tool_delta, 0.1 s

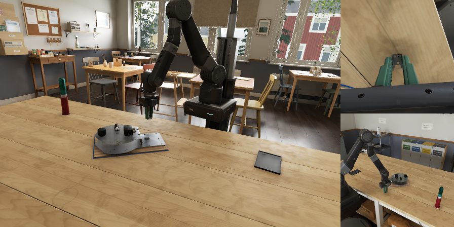R -102 428 1118, 0 100 0, 72 0 69, 17. Base. Camera 1227, 2 34 94, 100 -5 0

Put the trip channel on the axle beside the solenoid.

R495467478500500508494
